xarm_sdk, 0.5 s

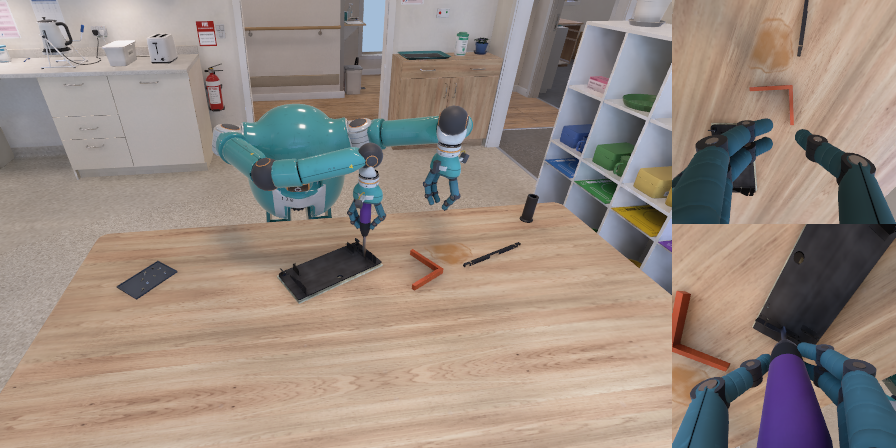R 424 192 902, -4 0 -100, -50 -86 2, 24, tips 0 -20 144, 12 22 146, -12 20 146. L 521 379 1023, 0 0 -100, 91 41 0, 24, tips 0 21 145, 12 -20 147, -12 -20 147. Base. Camera 1442 -44 1586, -83 12 -55, 14 99 0
right.set_servo_cartesian([424.5, 192.2, 902.0, 179.0, 2.3, -30.2])
right.set_gripper_position(161)
right.move_thumb(0.0, -19.8, 143.5)
right.move_index(11.5, 22.0, 145.7)
right.move_middle(-11.5, 20.3, 145.5)
left.set_servo_cartesian([521.2, 378.9, 1023.3, 179.9, -0.1, 113.9])
left.set_gripper_position(160)
left.move_thumb(0.0, 20.9, 145.3)
left.move_index(11.5, -20.0, 146.5)
left.move_middle(-11.5, -19.8, 146.7)
base.move(0.0, 0.0, 0.0)

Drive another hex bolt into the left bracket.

right.set_servo_cartesian([435.5, 171.9, 902.9, 184.0, 10.5, -29.5])
right.set_gripper_position(58)
right.move_thumb(0.0, 7.1, 130.5)
right.move_index(11.5, -1.6, 136.6)
right.move_middle(-11.5, -0.9, 136.7)
left.set_servo_cartesian([521.6, 378.9, 1022.5, 179.9, -0.1, 113.9])
left.set_gripper_position(162)
left.move_thumb(0.0, 21.6, 145.4)
left.move_index(11.5, -20.1, 146.5)
left.move_middle(-11.5, -20.6, 146.8)
base.move(0.0, -0.1, 0.0)
